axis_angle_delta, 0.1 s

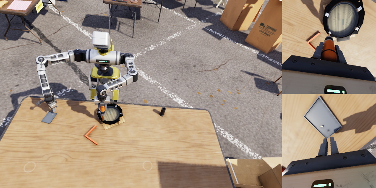R 434 -402 59, 0 -1 -100, -72 -70 0, 11. L 524 31 226, 0 0 -100, -10 99 0, 37. Base. Camera 1431 153 1396, -67 12 -73, 5 99 12

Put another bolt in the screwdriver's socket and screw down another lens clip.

right position: 0.0 0.0 0.0
left position: 0.0 0.0 -0.4; rotation: -0.81 0.49 -0.32 0.1; gripper: 2.7
base: 0.0 0.0 0.0
